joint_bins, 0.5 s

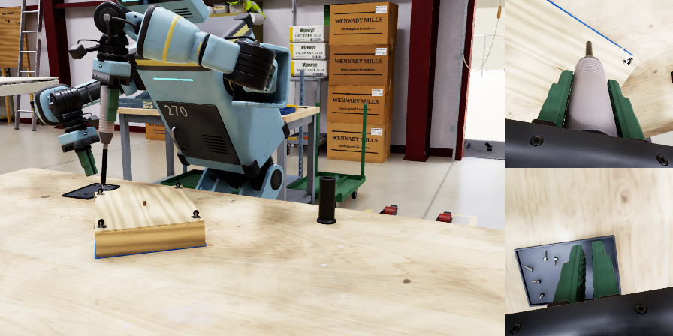R joints 95 36 -71 115 84 -88 145, 421 -89 838, -13 26 -96, 94 33 -3, 9. L joints 126 38 -75 93 95 -101 40, 552 188 1032, 9 -10 -99, -29 -95 7, 34. Torso joints 369. Base. Camera 1254 1145 1168, -77 -60 -22, -61 79 -1

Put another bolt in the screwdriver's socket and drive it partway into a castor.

137 121 100 135 88 96 164 22 130 96 110 19 108 119 95 1 130 128 128 128
